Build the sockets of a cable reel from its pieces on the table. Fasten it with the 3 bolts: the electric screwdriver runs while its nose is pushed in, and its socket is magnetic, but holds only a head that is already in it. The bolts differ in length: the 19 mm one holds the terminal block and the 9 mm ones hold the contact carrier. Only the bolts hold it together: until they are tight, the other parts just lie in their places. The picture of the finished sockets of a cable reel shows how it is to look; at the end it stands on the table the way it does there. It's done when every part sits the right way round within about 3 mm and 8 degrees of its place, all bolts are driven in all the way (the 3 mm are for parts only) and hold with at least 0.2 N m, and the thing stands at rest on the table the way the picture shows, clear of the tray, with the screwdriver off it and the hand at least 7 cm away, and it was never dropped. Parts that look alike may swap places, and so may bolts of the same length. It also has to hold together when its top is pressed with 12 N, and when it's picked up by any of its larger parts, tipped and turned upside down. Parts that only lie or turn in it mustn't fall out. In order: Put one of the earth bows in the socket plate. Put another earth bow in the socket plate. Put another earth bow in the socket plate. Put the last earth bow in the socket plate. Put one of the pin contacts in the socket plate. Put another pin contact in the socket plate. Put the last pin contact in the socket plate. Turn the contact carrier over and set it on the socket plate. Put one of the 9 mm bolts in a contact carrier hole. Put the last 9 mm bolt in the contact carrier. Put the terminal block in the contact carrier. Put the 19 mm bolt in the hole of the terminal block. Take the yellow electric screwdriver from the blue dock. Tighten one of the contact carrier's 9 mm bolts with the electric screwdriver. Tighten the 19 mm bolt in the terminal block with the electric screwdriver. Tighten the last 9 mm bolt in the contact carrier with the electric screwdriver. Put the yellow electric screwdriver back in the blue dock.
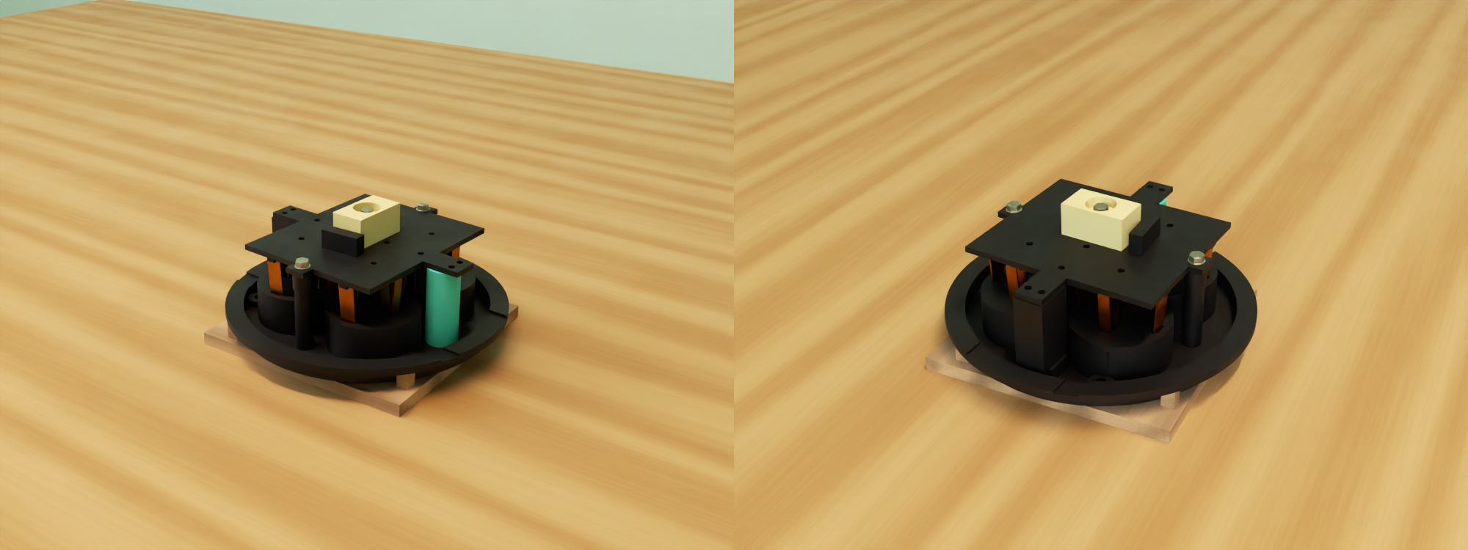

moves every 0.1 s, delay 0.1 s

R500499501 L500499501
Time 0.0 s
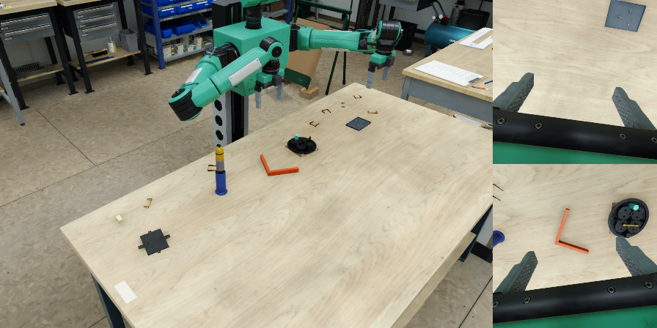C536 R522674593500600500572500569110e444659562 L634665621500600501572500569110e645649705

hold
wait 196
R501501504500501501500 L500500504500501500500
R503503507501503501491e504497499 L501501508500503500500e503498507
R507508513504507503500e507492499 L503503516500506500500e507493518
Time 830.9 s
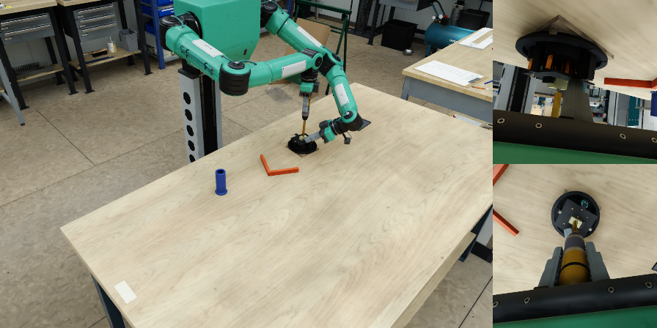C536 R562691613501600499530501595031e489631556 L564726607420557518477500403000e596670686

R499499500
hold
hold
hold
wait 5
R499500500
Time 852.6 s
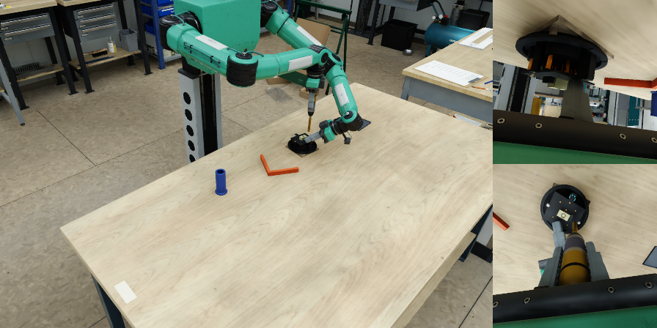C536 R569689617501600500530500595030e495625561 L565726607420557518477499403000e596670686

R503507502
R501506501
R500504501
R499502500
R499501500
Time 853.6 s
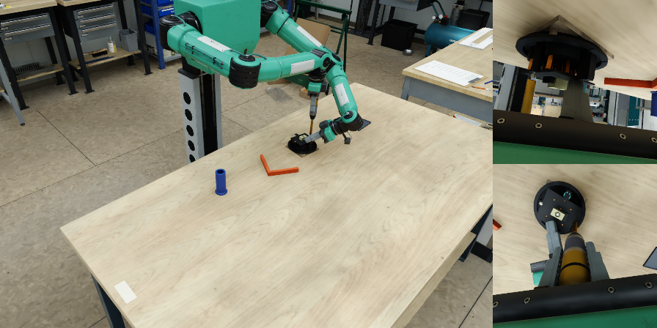C536 R571693619501600500530499595030e497628563 L565726607420557518477499403000e596670686

hold
hold
hold
hold
hold
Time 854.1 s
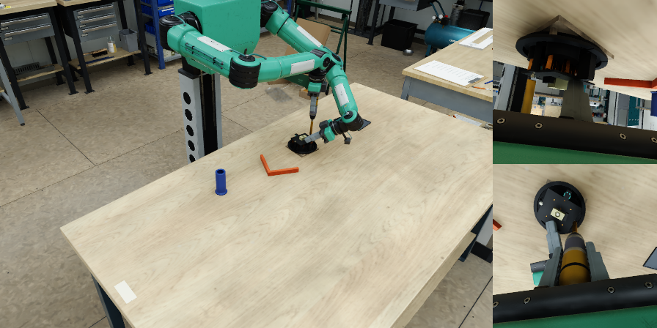C536 R571693619501600500530499595030e497628563 L565726607420557518477499403000e596670686

hold
hold
R499499500
hold
R499500500
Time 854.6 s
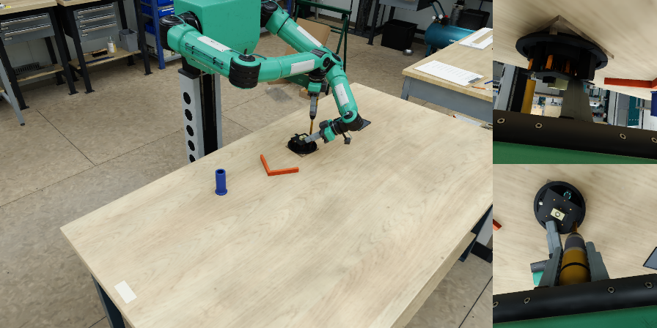C536 R571693619501600500530499595030e497628563 L565726607420557518477499403000e596670686

R499501500
hold
R499500500
hold
R499500500
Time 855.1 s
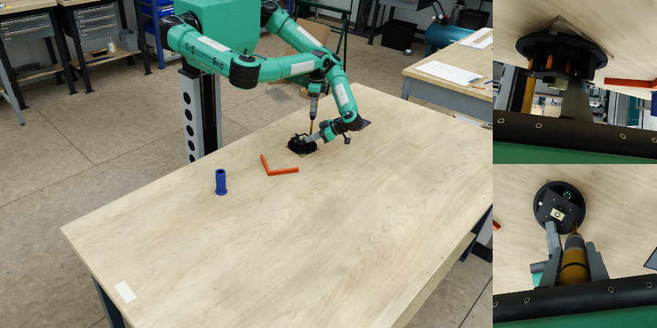C536 R571694619501600500530499595030e497628563 L565726607420557518477499403000e596670686

hold
R499500500
R499500500
R499498500
hold
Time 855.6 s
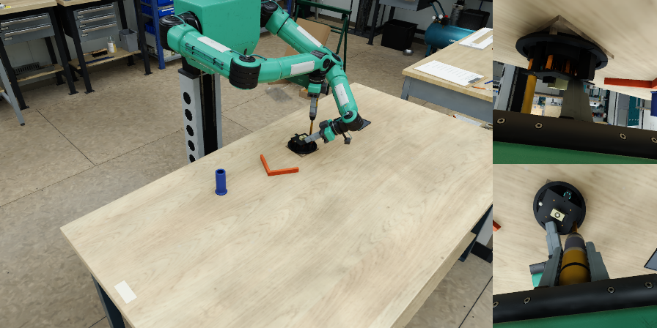C536 R571695619501600500530500595030e497629563 L565726607420557518477499403000e596670686

hold
hold
hold
hold
hold
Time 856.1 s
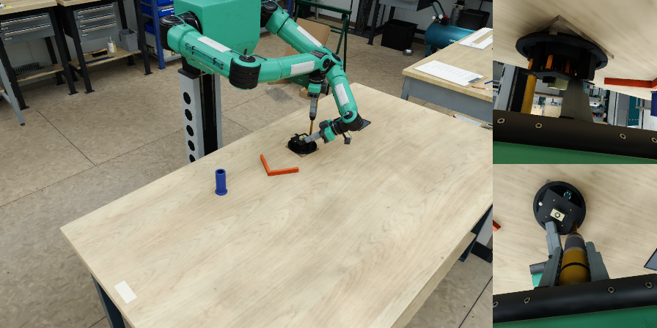C536 R571695619501600500530500595030e497629563 L565726607420557518477499403000e596670686

hold
hold
R499499500
R499500500
R499501500
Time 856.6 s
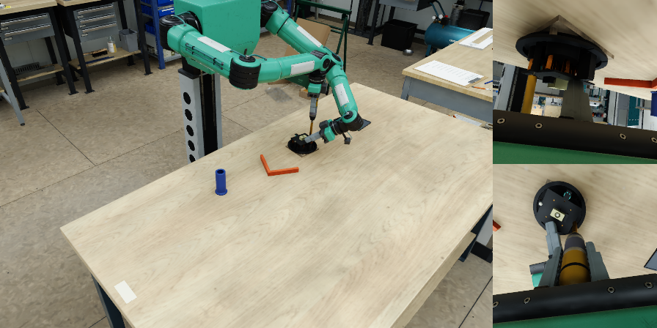C536 R571695619501600500530500595030e497629563 L565726607420557518477499403000e596670686

hold
hold
hold
hold
R499500500
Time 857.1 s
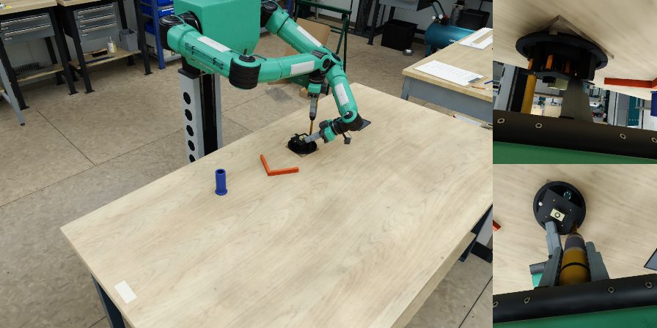C536 R571695619501600500530500595030e497629563 L564726607420557518477499403000e596670686

hold
hold
hold
hold
hold
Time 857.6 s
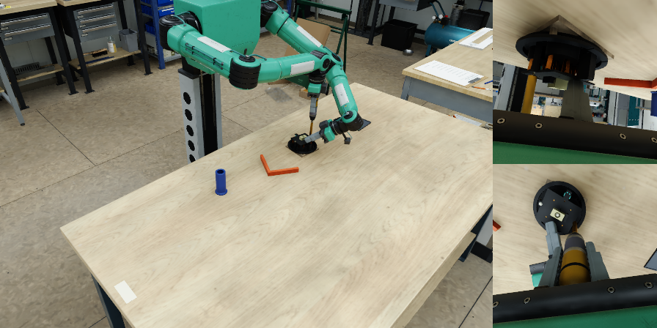C536 R571695619501600500530500595030e497629563 L565726607420557518477499403000e596670686

hold
hold
hold
hold
hold
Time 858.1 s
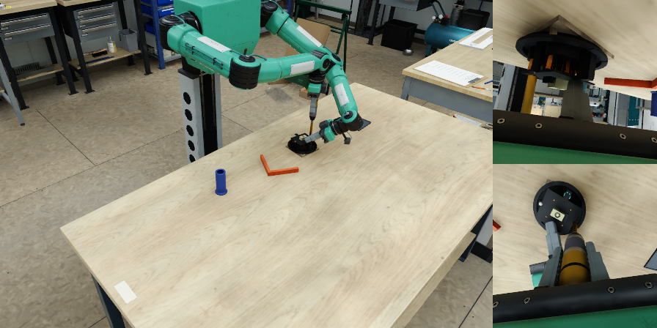C536 R571695619501600500530500595030e497629563 L565726607420557518477499403000e596670686

R499501500
R499502500
R499504500
hold
R499503500
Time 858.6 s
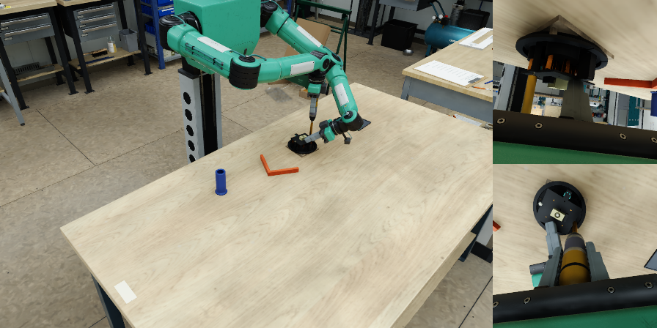C536 R571695619502600500530500595030e497629563 L564726607420557518477499403000e596670686

R499503500
R499504500500501500500
hold
R499504500
hold
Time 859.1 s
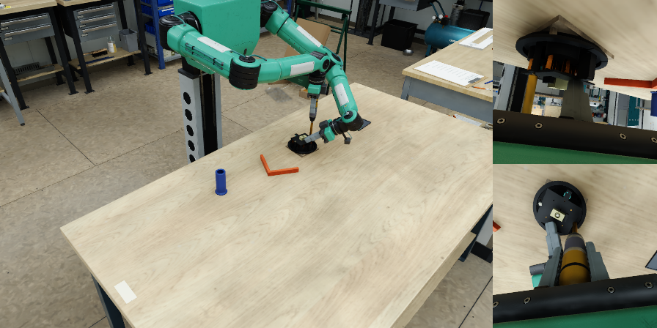C536 R571696619502600500531500595030e497629563 L564726607420557518477499403000e596670686

R499504501
hold
R499504500
R499504500
hold
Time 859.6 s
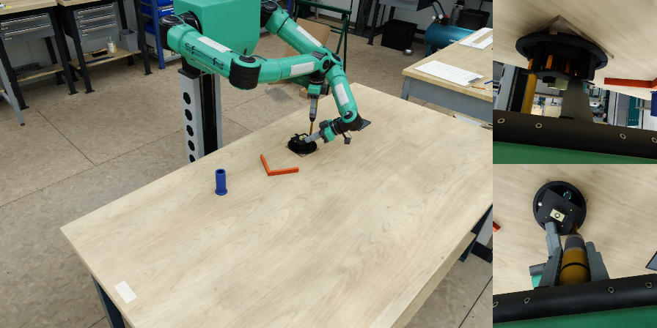C536 R571696619501600499531500595030e497629563 L564726607420557518477499403000e596670686

R499505501
hold
hold
hold
R499504500
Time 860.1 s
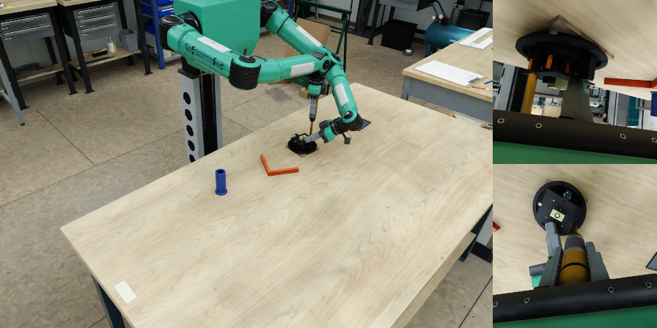C536 R571696619501600499531500595030e497629563 L564726607420557518477499403000e596670686

R499504500
hold
hold
R499505501
hold
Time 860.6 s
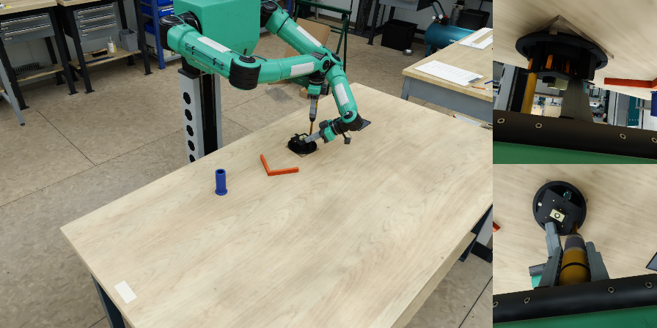C536 R571696619501600499531500595030e497629563 L564726607420557518477499403000e596670686

hold
hold
R499504500
hold
R499505500
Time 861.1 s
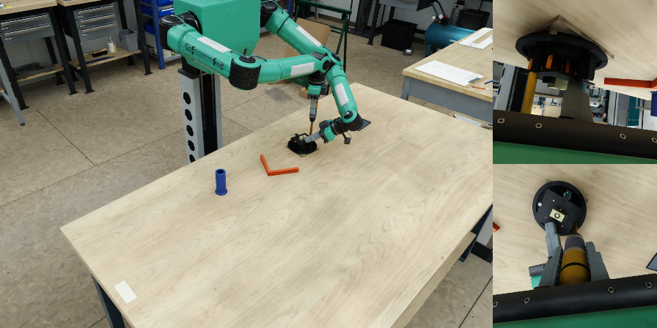C536 R571697619501600499531500595030e497630563 L564726607420557518477499403000e596670686

hold
hold
hold
hold
hold
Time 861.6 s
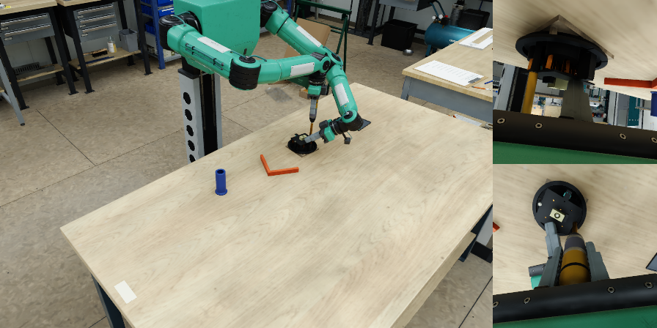C536 R571697619501600500530500595030e497630563 L564726607420557518477499403000e596670686

R499504501500501500500
hold
hold
hold
hold
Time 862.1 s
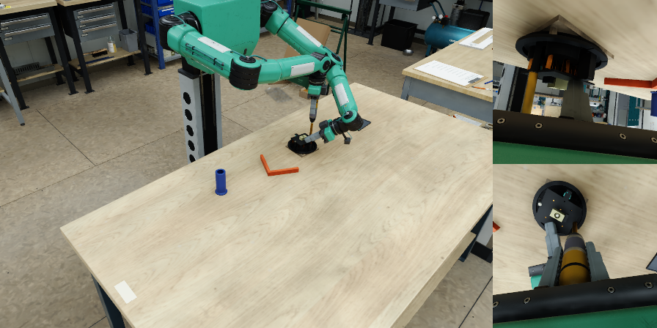C536 R571697619501600499530500595030e497630563 L564726607420557518477499403000e596670686

hold
Re501494500
hold
hold
hold
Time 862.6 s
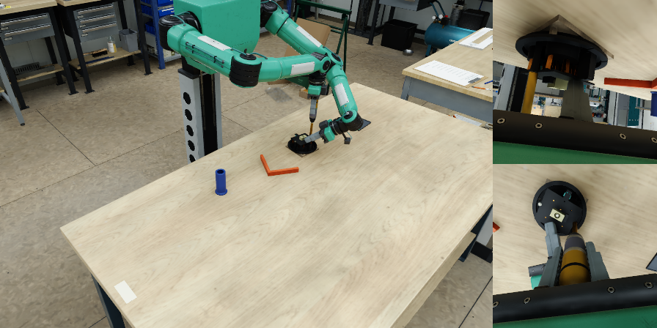C536 R571697619501600499530500595030e498627563 L564726607420557518477499403000e596670686

hold
hold
hold
hold
hold
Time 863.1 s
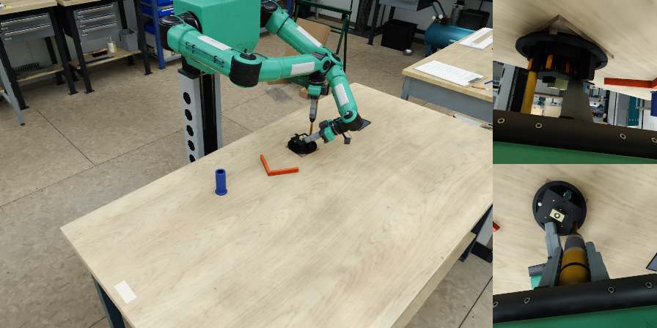C536 R571697619501600499530500595030e498627563 L564726607420557518477499403000e596670686

hold
hold
hold
hold
hold
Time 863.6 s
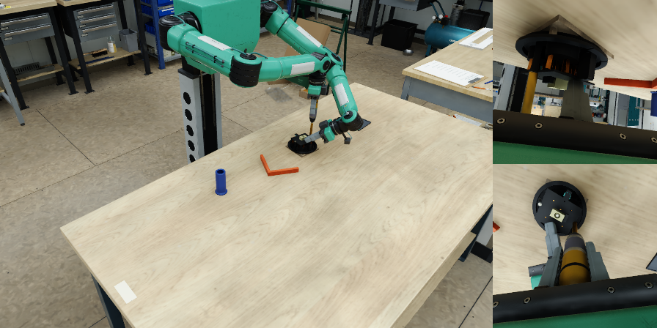C536 R571697619501600499530500595030e498627563 L564726607420557518477499403000e596670686

hold
hold
hold
hold
hold
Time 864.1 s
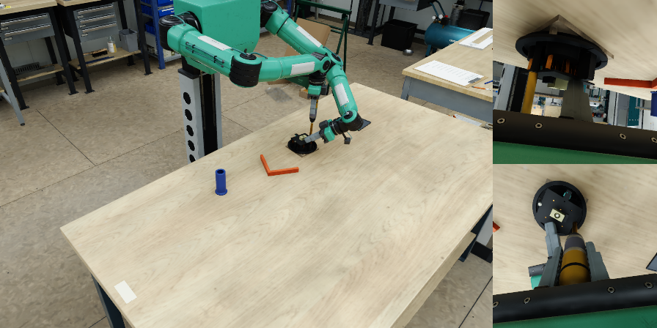C536 R571697619501600499530500595030e498627563 L564726607420557518477499403000e596670686

hold
hold
hold
hold
hold
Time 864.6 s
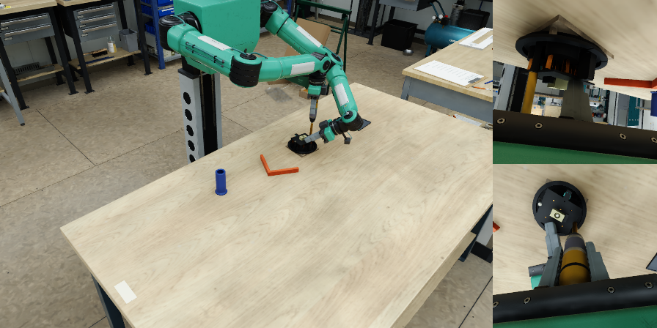C536 R571697619501600499530500595030e498627563 L564726607420557518477499403000e596670686

hold
hold
hold
hold
hold
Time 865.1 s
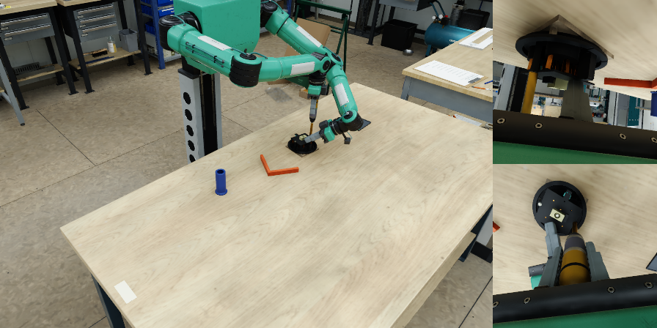C536 R571697619501600499530500595030e498627563 L564726607420557518477499403000e596670686

hold
hold
hold
hold
hold
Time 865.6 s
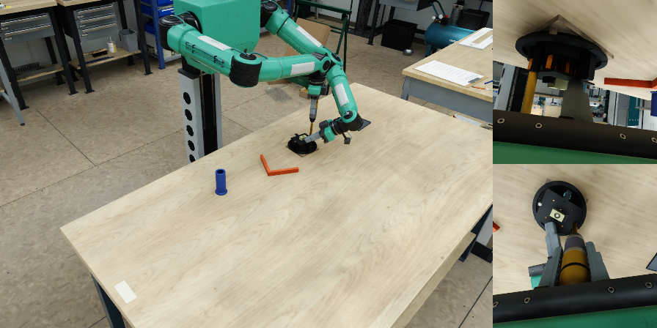C536 R571697619501600499530500595030e498627563 L564726607420557518477499403000e596670686

hold
hold
hold
hold
hold
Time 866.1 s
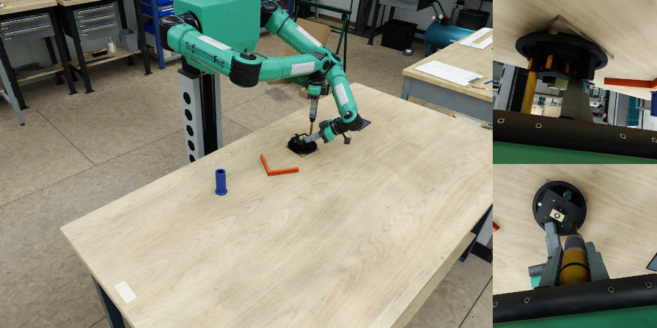C536 R571697619501600499530500595030e498627563 L564726607420557518477499403000e596670686

hold
hold
hold
hold
hold
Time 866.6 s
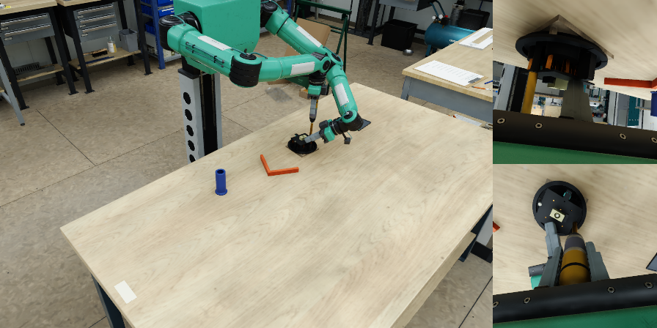C536 R571697619501600499530500595030e498627563 L564726607420557518477499403000e596670686

hold
hold
hold
hold
hold
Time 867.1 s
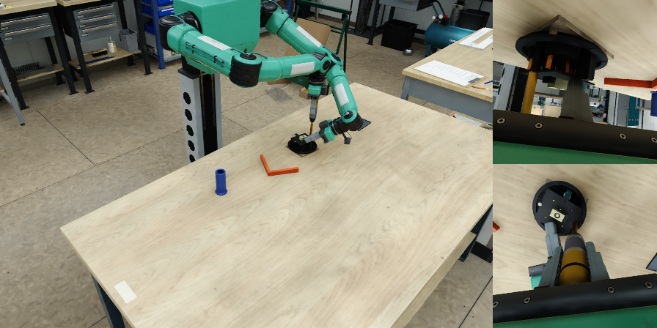C536 R571697619501600499530500595030e498627563 L564726607420557518477499403000e596670686

hold
hold
hold
hold
hold
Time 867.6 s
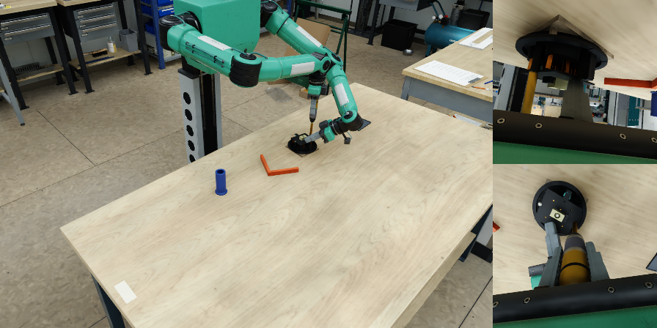C536 R571697619501600499530500595030e498627563 L564726607420557518477499403000e596670686

hold
hold
hold
hold
hold
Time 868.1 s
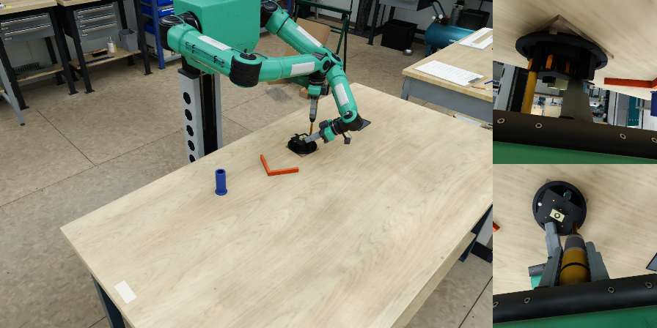C536 R571697619501600499530500595030e498627563 L564726607420557518477499403000e596670686

hold
hold
hold
R499503500
R499501500
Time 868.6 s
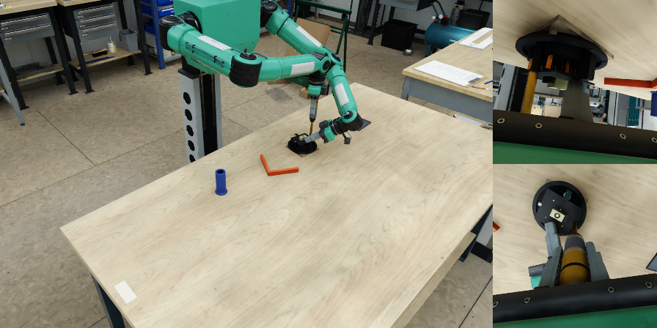C536 R571697619501600499530500595030e498627563 L564726607420557518477499403000e596670686

R498498501
R498495501
R498493501
R499489501500500500500
R499483501 L498503501
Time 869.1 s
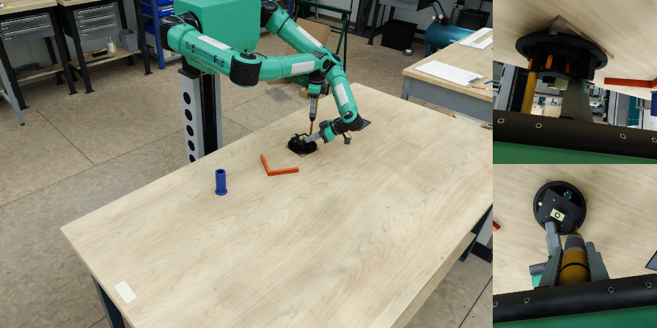C536 R571695619501600499530500595030e497626563 L565726607420557518477499403000e596670686

R499480500 L498501501
R499477499 L498497501
R499476500 L500494501
R499475500 L503490500
R499478500 L508488499
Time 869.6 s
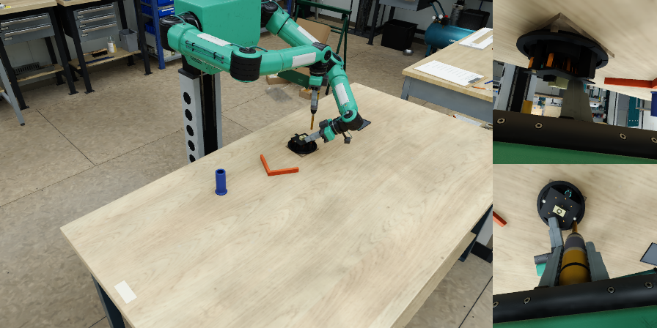C536 R572685619501600499531500595030e497621562 L565725607420557519477500403000e597669686

R499483500 L513487497
R498490499 L517486496500500500514
R498495499 L519483495500500501510
L521479494500500500523
L522477493
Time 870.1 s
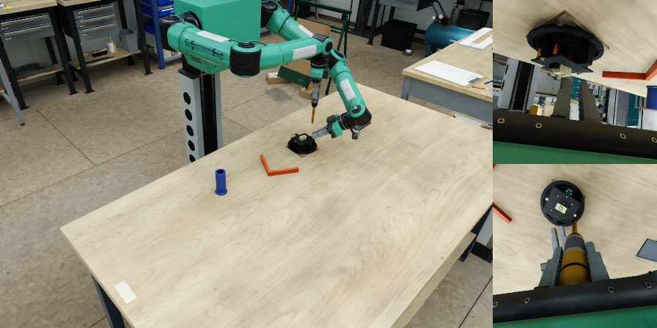C536 R571678618501600499530500595030e497617562 L573718605420557518477500403010e599665684

L523475493500500500517
L524475494
L524475495500500500514
L524475495
L521478496500500499505
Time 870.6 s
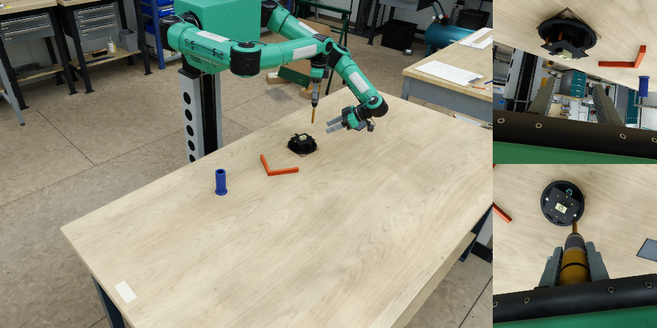C536 R572678618501600499530500595030e497617562 L586705602420557518478499403055e601657679

L515483497
L508490499
L502495500
hold
hold
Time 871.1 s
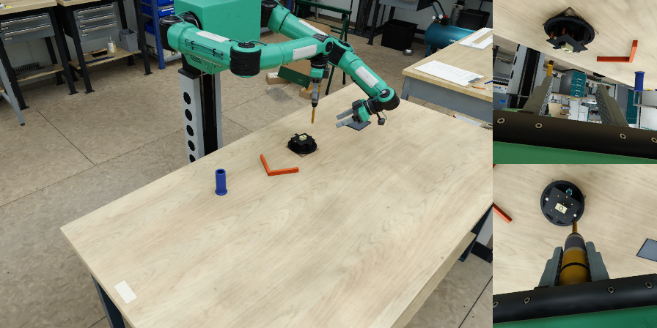C536 R572678618501600499530500595030e497617562 L594698600420558518478500403060e601652676

hold
hold
hold
hold
hold
hold
hold
hold
hold
hold
hold
hold
hold
hold
hold
hold
hold
hold
hold
hold
hold
hold
hold
hold
hold
hold
hold
hold
L498499500
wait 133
R496498498500502500500
R492497495500504500500
R484496489500509500500
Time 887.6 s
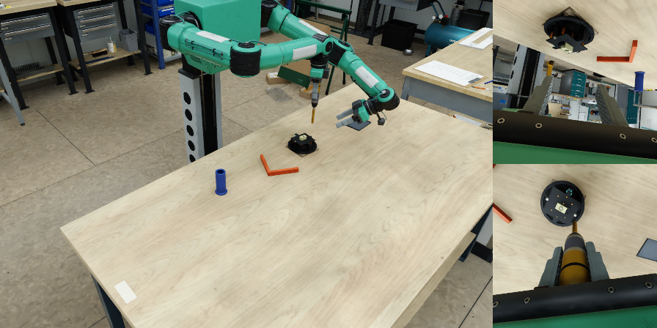C536 R571678618501600499531500595030e497617562 L594698600420558518478500403060e601652675

R477496482500514500500
R469497475500519500500
R464497469500522500500
R460497466500525500500
R459498465500526500500
